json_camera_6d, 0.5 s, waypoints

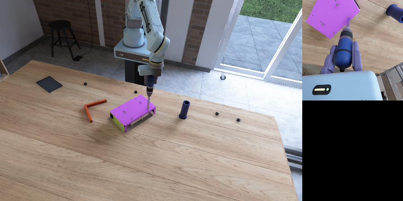R 13 -93 922, -8 73 68, 96 -12 24, 34. Base. Camera 825, 7 -72 -69
{"arm": {"position": [0.013, -0.093, 0.922], "rotation": [-0.253, -0.678, 0.690, 0.964, -0.117, 0.238], "gripper": 0.034}, "base": [0.000, 0.000, 0.000]}

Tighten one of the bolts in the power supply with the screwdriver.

{"arm": {"position": [0.013, -0.089, 0.925], "rotation": [-0.253, -0.678, 0.691, 0.964, -0.115, 0.240], "gripper": 0.000}, "base": [0.000, 0.000, 0.000]}
